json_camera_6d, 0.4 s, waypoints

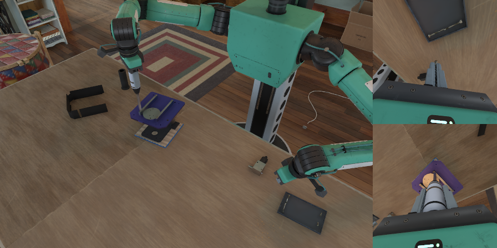R -197 -164 1002, 3 70 71, -48 -62 62, 36. L 342 200 943, -12 46 88, -92 28 -27, 2. Base. Camera 883, -2 -71 -70
{"right": {"position": [-0.197, -0.164, 1.002], "rotation": [-0.878, 0.358, -0.318, -0.478, -0.619, 0.623], "gripper": 0.036}, "left": {"position": [0.342, 0.200, 0.943], "rotation": [0.372, 0.842, -0.391, -0.920, 0.280, -0.273], "gripper": 0.002}, "base": [0.000, 0.000, 0.000]}

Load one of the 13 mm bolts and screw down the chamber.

{"right": {"position": [-0.198, -0.160, 1.005], "rotation": [-0.878, 0.359, -0.317, -0.478, -0.614, 0.628], "gripper": 0.026}, "left": {"position": [0.304, 0.175, 0.954], "rotation": [0.707, 0.697, -0.117, -0.683, 0.632, -0.366], "gripper": 0.000}, "base": [0.000, 0.000, 0.000]}
